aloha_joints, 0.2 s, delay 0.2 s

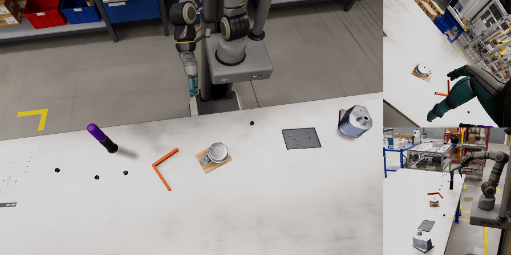R joints -14 -22 -53 119 9 46 -47, 351 -209 281, 0 -1 -100, 100 0 0, 81, tips 13 -10 103, 18 89 104, 3 89 105. Torso joints 505. Base. Camera 832 -239 870, -46 1 -89, 10 99 -4
[-0.238, -0.379, -0.931, 2.073, 0.159, 0.808, -0.817, 1.00, 0.013, -0.010, 0.103, 0.018, 0.089, 0.104, 0.003, 0.089, 0.105, 0.505, 0.000, 0.000, 0.000]

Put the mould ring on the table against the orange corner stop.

[-0.238, -0.379, -0.931, 2.073, 0.159, 0.808, -0.817, 1.00, 0.013, -0.010, 0.103, 0.018, 0.089, 0.104, 0.003, 0.089, 0.105, 0.505, 0.022, 0.011, 0.016]
